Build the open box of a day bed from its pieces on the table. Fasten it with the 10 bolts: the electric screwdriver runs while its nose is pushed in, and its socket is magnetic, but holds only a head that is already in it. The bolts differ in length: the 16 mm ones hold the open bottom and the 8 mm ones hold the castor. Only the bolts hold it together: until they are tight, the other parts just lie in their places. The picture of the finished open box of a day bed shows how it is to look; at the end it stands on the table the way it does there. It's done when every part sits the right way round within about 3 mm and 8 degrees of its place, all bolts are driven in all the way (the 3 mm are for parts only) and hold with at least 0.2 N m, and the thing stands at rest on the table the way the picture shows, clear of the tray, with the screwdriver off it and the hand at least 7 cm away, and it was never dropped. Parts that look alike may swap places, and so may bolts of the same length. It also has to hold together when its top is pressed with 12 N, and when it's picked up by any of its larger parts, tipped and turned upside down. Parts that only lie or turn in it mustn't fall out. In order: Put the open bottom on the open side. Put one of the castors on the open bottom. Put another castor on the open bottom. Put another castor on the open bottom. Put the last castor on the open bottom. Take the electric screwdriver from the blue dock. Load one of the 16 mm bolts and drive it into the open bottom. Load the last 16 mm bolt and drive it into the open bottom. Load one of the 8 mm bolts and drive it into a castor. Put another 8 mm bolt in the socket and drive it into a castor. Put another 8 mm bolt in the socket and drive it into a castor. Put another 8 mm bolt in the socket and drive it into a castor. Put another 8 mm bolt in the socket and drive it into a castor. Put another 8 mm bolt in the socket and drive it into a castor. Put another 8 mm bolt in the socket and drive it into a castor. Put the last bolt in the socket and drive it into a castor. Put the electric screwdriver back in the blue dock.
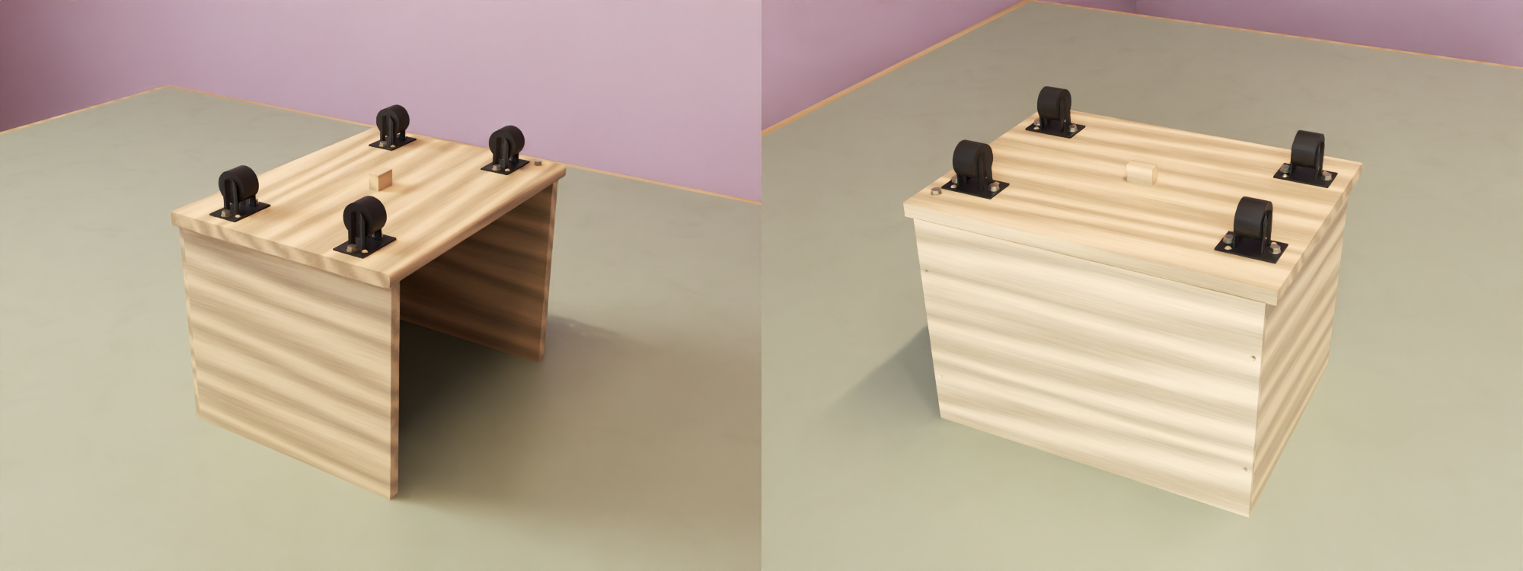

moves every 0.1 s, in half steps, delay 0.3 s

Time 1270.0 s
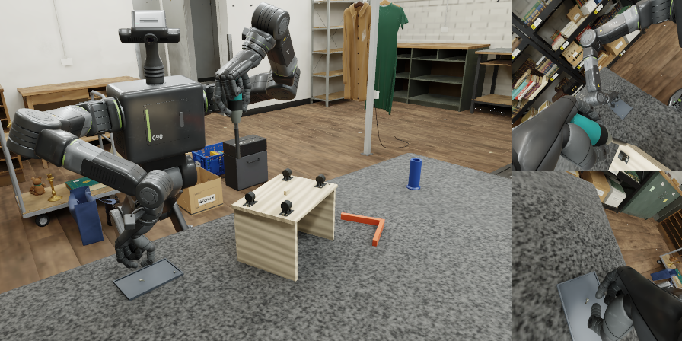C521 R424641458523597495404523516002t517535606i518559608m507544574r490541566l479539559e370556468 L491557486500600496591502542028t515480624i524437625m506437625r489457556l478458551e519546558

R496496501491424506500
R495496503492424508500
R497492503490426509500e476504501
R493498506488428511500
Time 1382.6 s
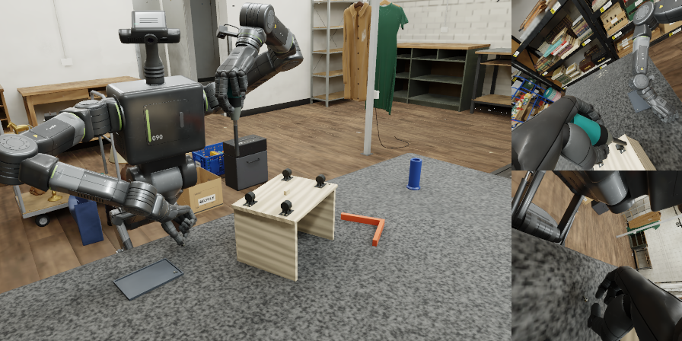C521 R446646495537593494510502600001t518535606i518559608m507543574r490541566l479539559e356571469 L490555490501600498558501581028t515480624i524437625m506437625r489457556l478458551e522526575

R506498501502500536500
R506498501503500530500
R504498501503500522500
R502498502501500514500
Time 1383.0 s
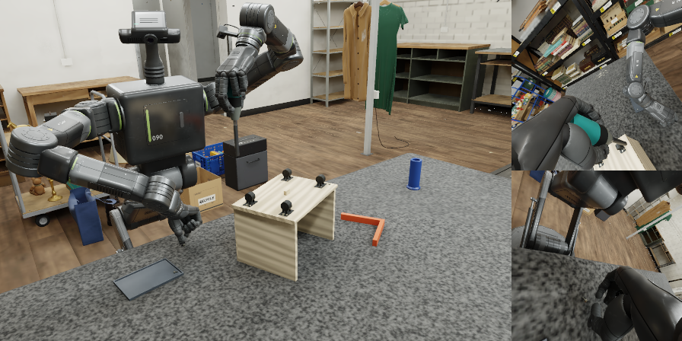C521 R446646495513599496509503600001t518535606i518559608m507543574r490541566l479539559e369567467 L490555490501600498558501581028t515480624i524437625m506437625r489457556l478458551e522526575

hold
hold
hold
Li498511496
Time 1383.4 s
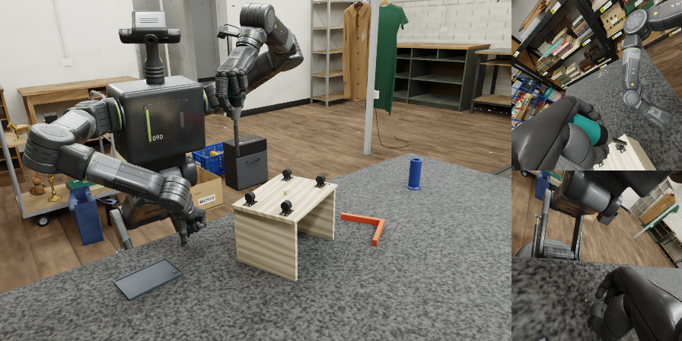C521 R447647495496600498509502600001t518535606i518559608m507543574r490541566l479539559e377565468 L490555490501600498558501581028t515480624i524437625m506437625r489457556l478458551e522526575

hold
hold
hold
R498498502
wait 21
Lt502475493
hold
hold
hold
hold
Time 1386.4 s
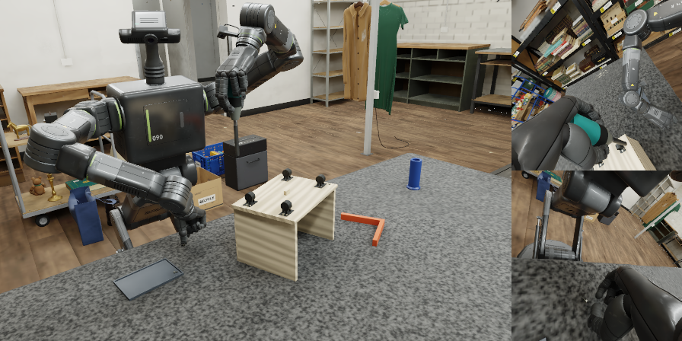C521 R447647495496600498509503600001t518535606i518559608m507543574r490541566l479539559e378565468 L490555490501600498558501581028t515480624i524437625m506437625r489457556l478458551e522526575

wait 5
Lt501475493
R498500502500504500500
R495502503500510500500
R491506504500518500500
R489508505500526500500
R487508505500532500500
R487508507500534500500
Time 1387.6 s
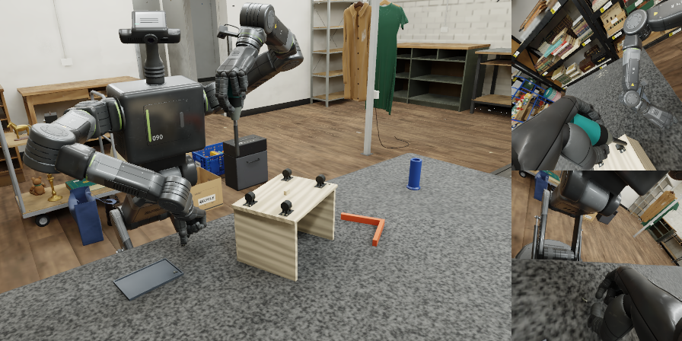C521 R446647495495600498511502599001t518535606i518559608m507543574r490541566l479539559e377565468 L490555490501600498558501581028t515480624i524437625m506437625r489457556l478458551e522526575

R489508507500532498500e471492498
R491512506500526498500
R495512503500518500500
R496512501
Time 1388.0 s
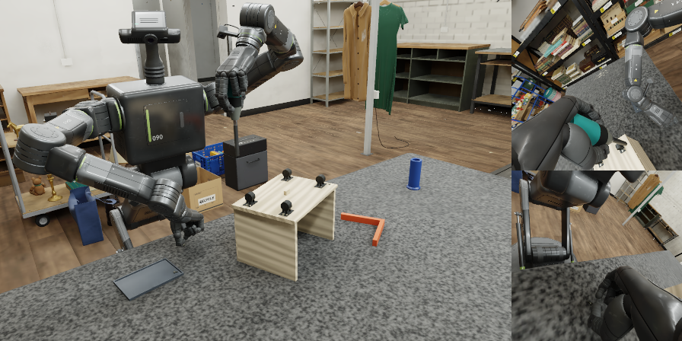C521 R444649495495600499530502595001t518535606i518559608m507543574r490541566l479539559e371565467 L490555490501600498558501581028t515480624i524437625m506437625r489457556l478458551e522526575

R498510500
R498506502
hold
hold
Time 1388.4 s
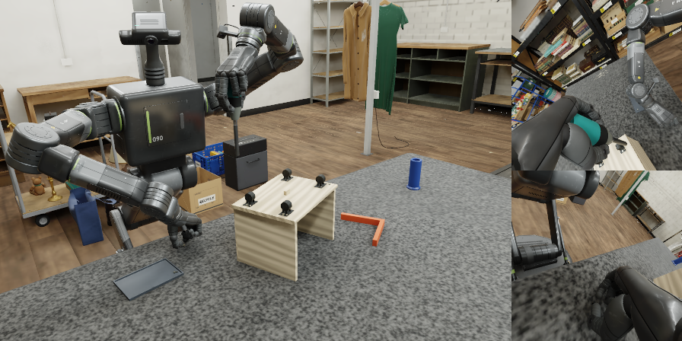C521 R442652495495600500542502591001t518535606i518559608m507543574r490541566l479539559e368565467 L490555490501600498558501581028t515480624i524437625m506437625r489457556l478458551e522527575

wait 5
R500500500
Rt500504500i500496500
Ri500495500
R498500502
Rt500502500i501495500
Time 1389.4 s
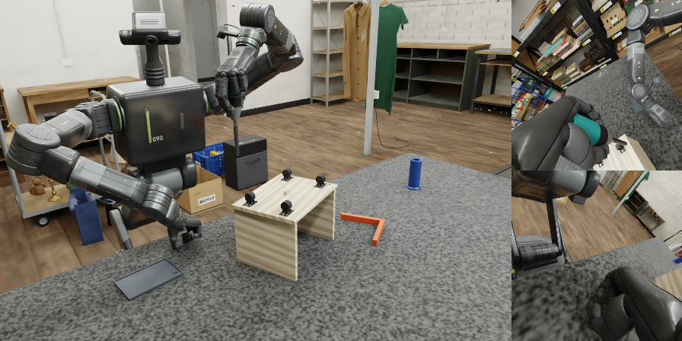C521 R442653495495600500542502591001t518535606i518559608m507543574r490541566l479539559e368565467 L490555490501600498558501581028t515480624i524437625m506437625r489457556l478458551e522527575

Rt500502500
Rt500503500i500497500
Rt500500499i500500499
R498500500t500501498i500498498m500500498r500500498l500500498
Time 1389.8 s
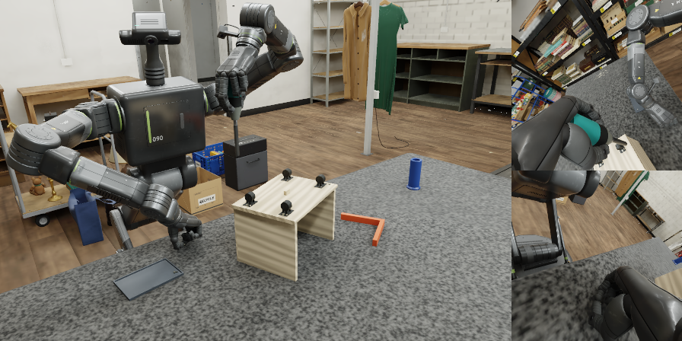C521 R442653495495600500542502591000t518539606i519554608m507543574r490541566l479539559e368566467 L490555490501600498558501581028t515480624i524437625m506437625r489457556l478458551e522527575

Rm500500497r500500497
Rt500502499m500500497l501500497
Rm500500497r500500497
Rm500500497r500500497l501501498e488520501
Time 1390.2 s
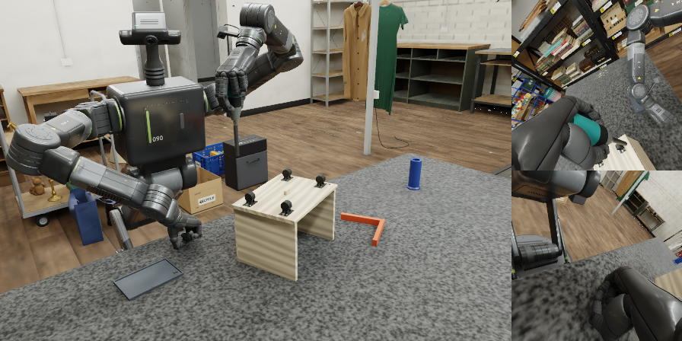C521 R442653495495600500542502591000t518540605i519553607m507543573r490541565l478540558e368566467 L490555490501600498558501581028t515480624i524437625m506437625r489457556l478458551e522527575

Rm500500497l500500498
Rm500500497r500501498l500501498
Rm500501498
R500498502
hold
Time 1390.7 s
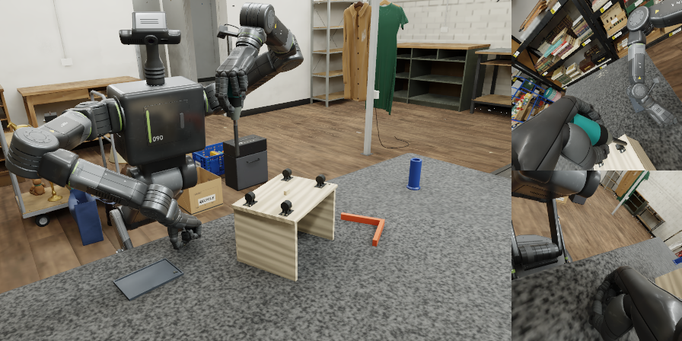C521 R442653495495600500542502591000t517540605i519553607m507543568r490540561l479540555e367568467 L490555490501600498558501581028t515480624i524437625m506437625r489457556l478458551e522527575

hold
R500496502
R500492502
R500484502
R498478502
R498478502
R498486502
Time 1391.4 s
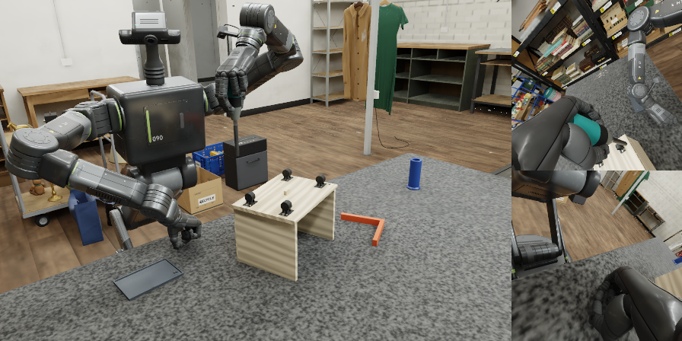C521 R442653495495600500542502591000t517540605i519553607m507544566r490541560l479541554e367568467 L490555490501600498558501581028t515480624i524437625m506437625r489457556l478458551e522527575

hold
hold
hold
hold
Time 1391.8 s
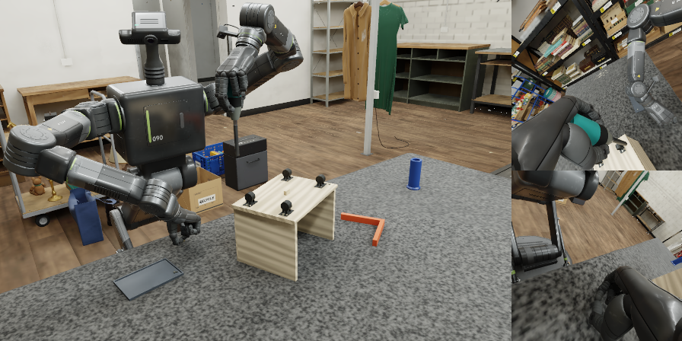C521 R442649495495600500542502591000t517540605i519553607m507544566r490541560l479541554e366566467 L490555490501600498558501581028t515480624i524437625m506437625r489457556l478458551e522527575

hold
Ri500497499
hold
hold
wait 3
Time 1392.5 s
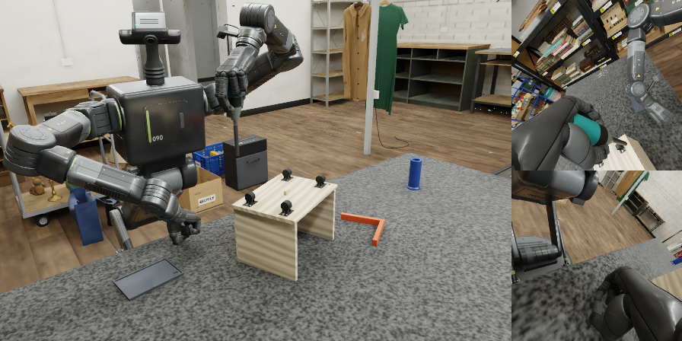C521 R442649495495600500542502591000t517540606i519553607m507544566r490541560l479541554e366566467 L490555490501600498558501581028t515480624i524437625m506437625r489457556l478458551e522527575

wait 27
R500496502500500498500 L496496501
R502488500499498496500 L484496491500508500500
R503478497498496492500 L466496477500516500500
R503468493495492487500t501502500 L436498455500528500500
R504462489494488481500 L416498439500536500500t500475493e431508413
R505454485492482473500 L419500442500536500500
R506450480492478467500t500502499i501497498 L437498457498528500500
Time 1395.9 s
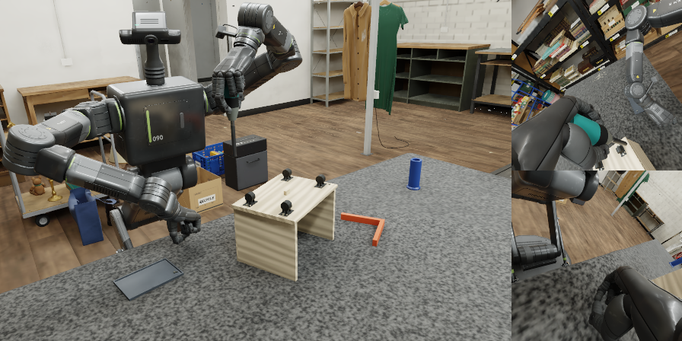C521 R443648495497600499541502591000t517540606i519552607m507544566r490541560l479541554e365566467 L488555487501600498562501579028t515480624i524437625m506437625r489457556l478458551e521527572

R509448477493476461500 L454500467498522500500
R513450475492474457500 L458498470498520500500
R514454470494472454500 L466502475500518500500
R513456468496472454500 L468508478500516500500
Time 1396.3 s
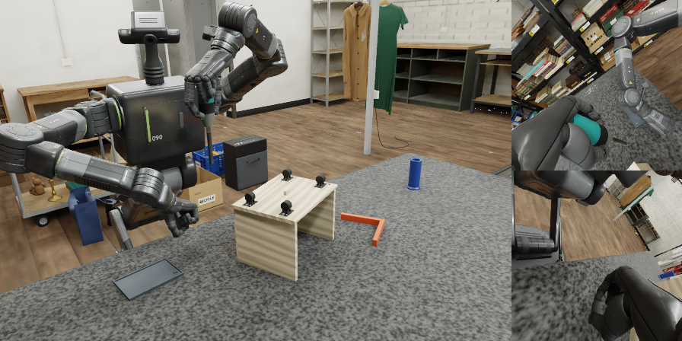C521 R444639492514599495532500595000t518540606i519553608m507544566r490541560l479541554e359564468 L474556475501600498577501563028t515480624i524437625m506437625r489457556l478458551e508529557

R515456468498472453500 L471510482500514500500t501475493
R519454467500472453500 L474512485498512498500
R520454469502472452500 L484516493498508500500
R519454467504472454500 L494520501e499508496
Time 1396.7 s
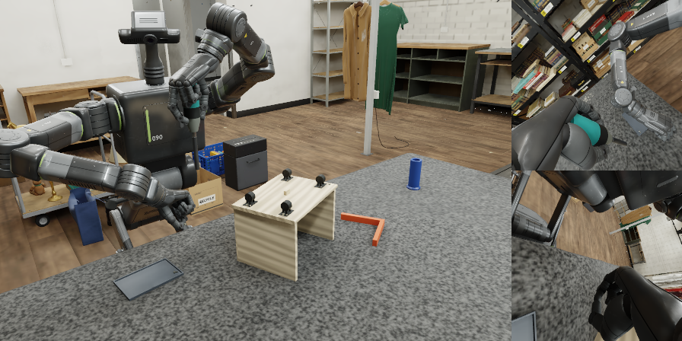C521 R448630486543590497514497599000t518540606i520553608m507544566r490541560l479541554e350568470 L467557468500600497585502553028t515480624i524437625m506437625r489457556l478458551e499531549

R519456467506472456500e516528496 L501520504500500500500
R519456467508472455500 L503520503
R521450465510472453500 L499512504
R522458468512472454500 L499514506
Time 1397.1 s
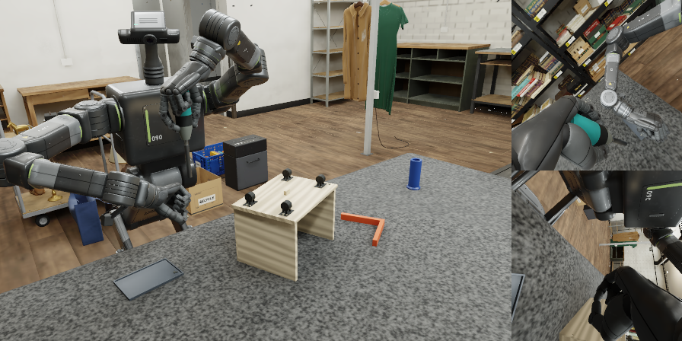C521 R452620480568573508494495600000t518540606i520553608m507544566r490541560l479541554e349574470 L463561465499600497588502548028t515480624i524437625m506437625r489457556l478458551e496534546

R522458468515474458500 L501508504
R520458471516476462500 L500506502
R515458476513478466500
R512460481510482473500
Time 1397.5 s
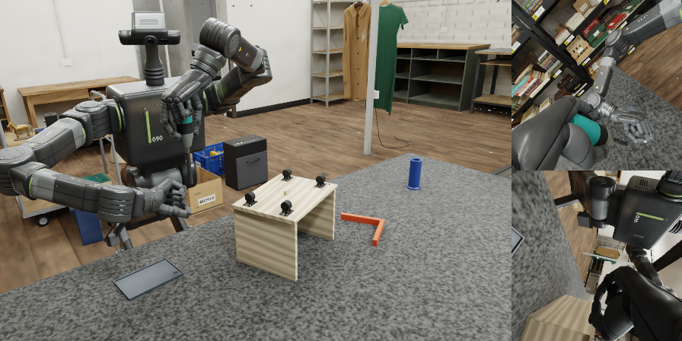C521 R456611474584548526474493596000t518540606i520553608m507544566r490541560l479541554e355579469 L463565466500600497588501548028t515480624i524437625m506437625r489457556l478458551e498534547

R509466488508488480500
R506472492505492487500
R504482499
hold
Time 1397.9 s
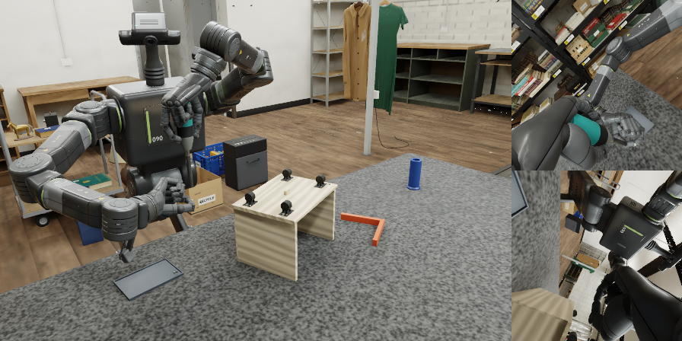C521 R459602469587525542458492590000t518540606i520552608m507544566r490541560l479541554e366583469 L463567465500600497588501548028t515480624i524437625m506437625r489457556l478458551e498535547

L501496504
hold
hold
hold
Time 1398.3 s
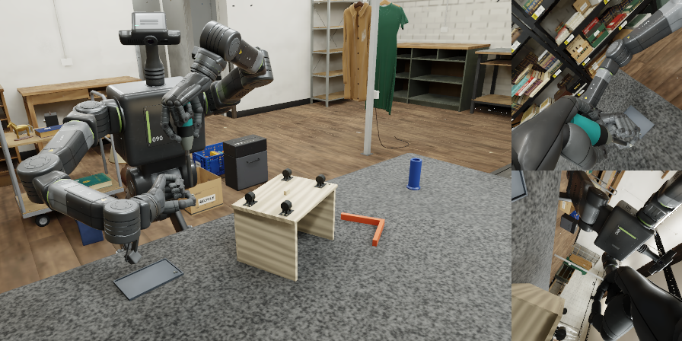C521 R459598467587519546454493589000t518540606i520552608m507544566r490541560l479541554e370584469 L463566465500600497588501548028t515480624i524437625m506437625r489457556l478458551e498535547

hold
Lm500511495
hold
hold
hold
Li498510497
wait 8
Lt502475493
hold
L499502504
L499506504
L499512504
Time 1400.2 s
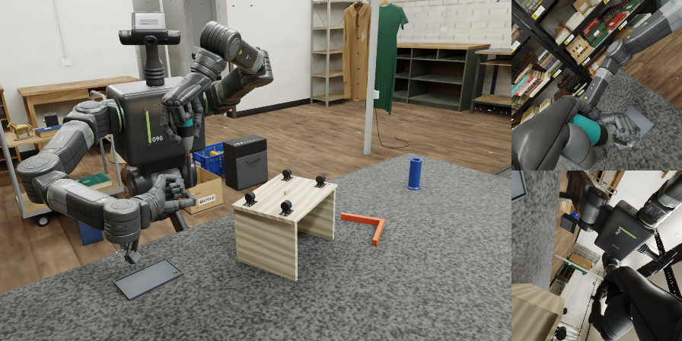C521 R459598467587519546455493589000t518540606i520552608m507544566r490541560l479541554e370584469 L463566465500600497588501548028t515480624i523437625m507437625r489457556l478458551e498535547

L501510504
L501506504
L501500504
hold
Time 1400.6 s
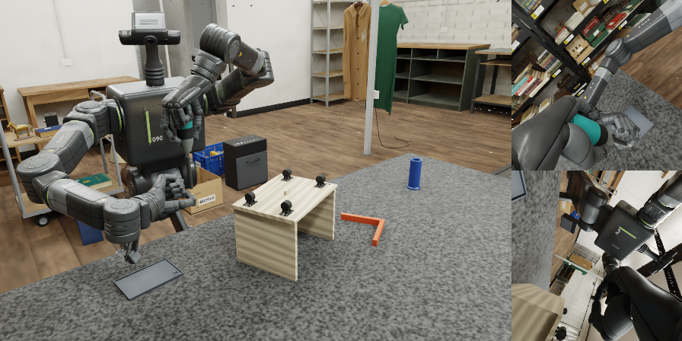C521 R459598467587519546455493589000t518540606i520552608m507544566r490541560l479541554e370584469 L463568465500600497588501548028t515480624i523437625m507437625r489457556l478458551e499536547

hold
hold
hold
hold
Lt501475493
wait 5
Ri500496498
Rt501507496i501493495 L502496508
Rt501512493i502488492m500500499r499501499l500500499 L503498512
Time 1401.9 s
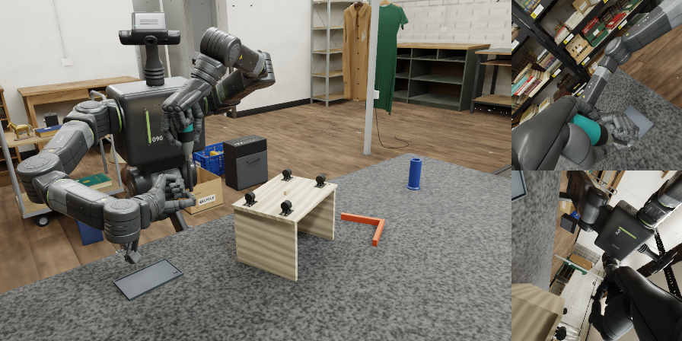C521 R459598467587519546454493589000t518540606i520552608m507544566r490541560l479541554e370584469 L463570465500600497588501548028t515480624i523437625m507437625r489457556l478458551e500537547

Rt502514492i503487491m500500498r499501498l500500498 L503498514
L503500514
Ri503486490m500501498r500501498l500501498 L502500510
Rr500501498 L499502506
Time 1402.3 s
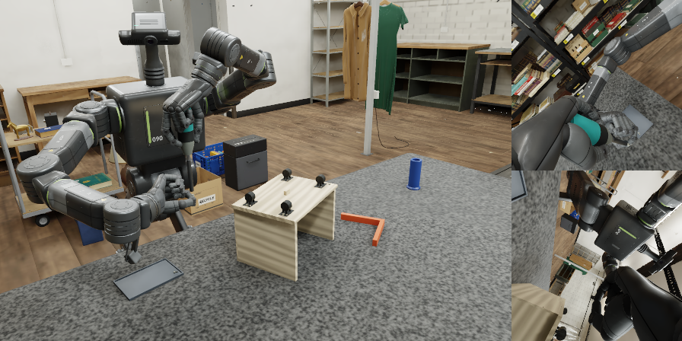C521 R459598467587519546454493589000t518540606i519552608m507544566r490542559l479541553e370584469 L463570466500600497588501548028t515480624i523437625m507437625r489457556l478458551e500537547

L500502502
Rm500500499
L500500502
L500500502
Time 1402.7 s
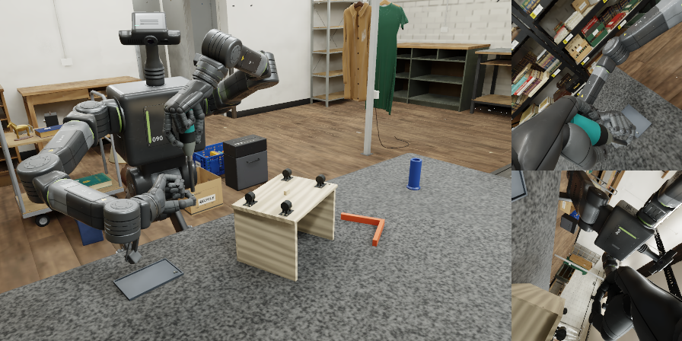C521 R459598468587519546454493589000t518540606i519552608m507545564r490543556l478542551e370584469 L463571467500600497588501548028t515480624i523437625m507437625r489457556l478458551e502537548

L500502502
L500502502
L498502502
L498502502
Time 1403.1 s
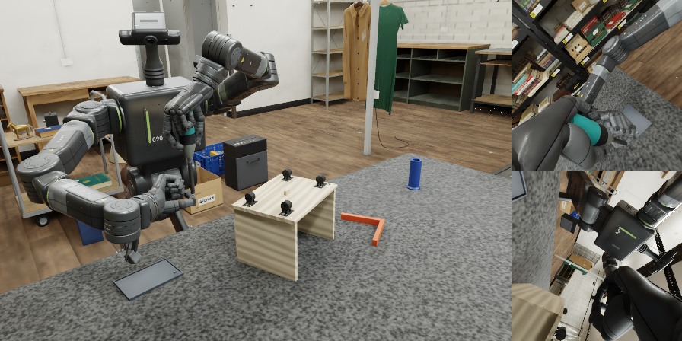C521 R459598467587519546455493589000t518540606i519552608m507545563r490543556l478542551e370584469 L463572467500600497588501548028t515480624i523437625m507437625r489457556l478458551e502538548

L498502502
L501494504i499510497
hold
hold
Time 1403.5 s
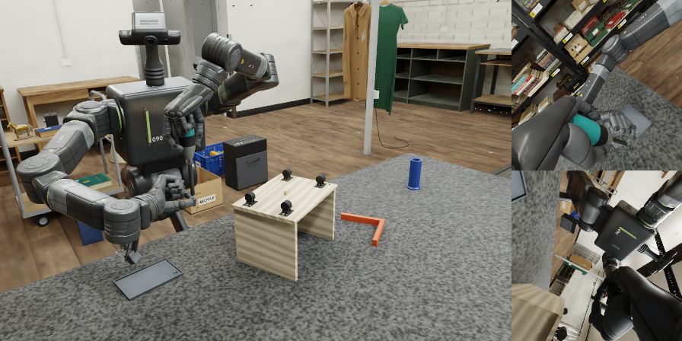C521 R459599467587519546455493589000t518540606i519552608m507545563r490543556l478542551e370584469 L463573466500600497588501548028t515480624i523437625m507437625r489457556l478458551e502538548

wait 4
L499498506
L499500506
L501500504500492500500
L503498503500480502500
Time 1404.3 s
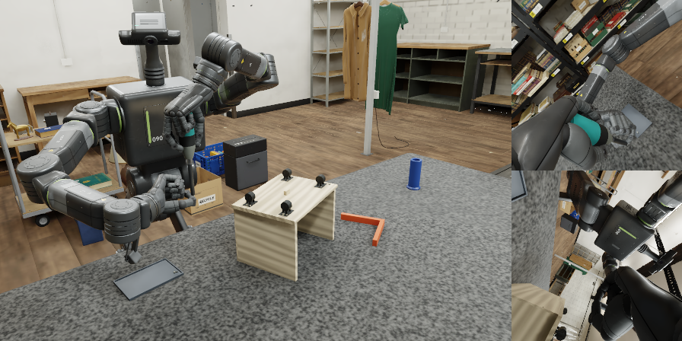C521 R459598467587519546454493589000t518540606i519552608m507545563r490543556l478542551e370584469 L463572466500600497588501548028t515480624i524437625m507437625r489457556l478458551e502538548

Rt501514492 L503498503500470502500
L503496503500466500500
L501498504500466500500
L500498502500468500500
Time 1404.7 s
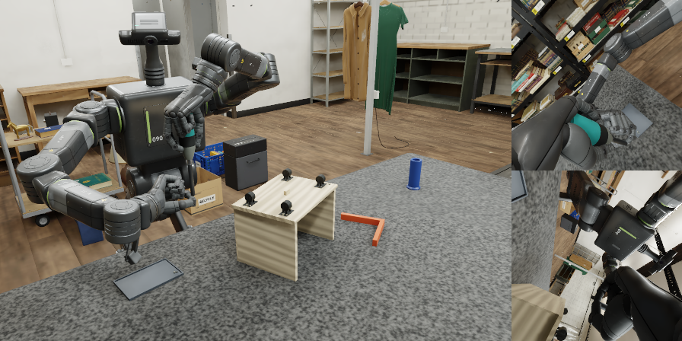C521 R459599467587519546455493589000t518540606i519552608m507545563r490543556l478542551e370584469 L463573467500600497585501553028t515480624i524437625m507437625r489457556l478458551e503538549

L500498502500468500500e502476516
L501498504500466500500
L501496504500466500500
L501496504500466500500
